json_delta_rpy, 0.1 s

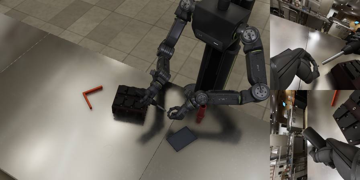R 712 36 223, 77 61 17, 55 -51 -66, 0, tips 30 53 86, 17 30 59, 5 29 59, -7 25 55, -18 25 53. L 598 108 97, 30 -80 -53, -86 -46 21, 0, tips 14 -33 90, 16 -44 92, 5 -37 57, -8 -35 50, -18 -34 46. Base. Camera 1339 598 1326, -45 -46 -76, -71 71 0

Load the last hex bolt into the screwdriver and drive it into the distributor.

{"left": {"position": {"x": 0.9, "y": -0.8, "z": 0.8}}}
